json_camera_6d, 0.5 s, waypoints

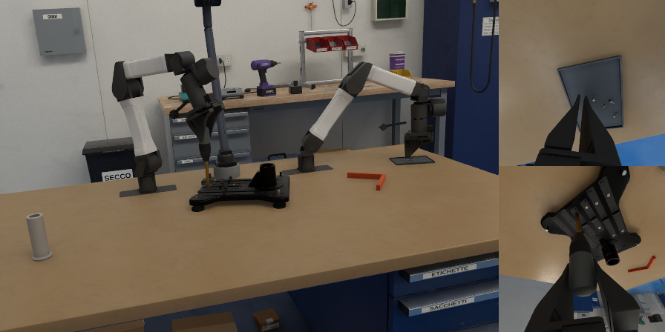R -145 -91 1475, 41 91 3, 48 -25 84, 37. L 609 -42 1791, 8 98 20, 41 -22 88, 8. Camera 1251, -6 -96 -26
{"right": {"position": [-0.145, -0.091, 1.475], "rotation": [-0.773, 0.329, 0.542, 0.483, -0.249, 0.840], "gripper": 0.037}, "left": {"position": [0.609, -0.042, 1.791], "rotation": [-0.907, -0.013, 0.421, 0.413, -0.218, 0.884], "gripper": 0.008}}

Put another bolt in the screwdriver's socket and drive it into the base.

{"right": {"position": [-0.144, -0.090, 1.475], "rotation": [-0.773, 0.331, 0.541, 0.482, -0.248, 0.840], "gripper": 0.027}, "left": {"position": [0.625, -0.044, 1.792], "rotation": [-0.590, -0.106, 0.801, 0.803, -0.177, 0.569], "gripper": 0.008}}
